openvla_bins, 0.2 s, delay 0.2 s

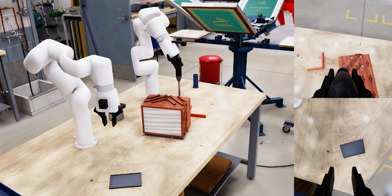R -168 100 1377, 6 92 39, 97 3 -23, 34. L 171 -191 1723, 50 86 11, -46 37 -81, 34. Camera 907, -7 -92 -39

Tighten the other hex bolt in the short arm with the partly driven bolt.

128 128 128 128 128 128 98 128 128 128 128 128 128 0
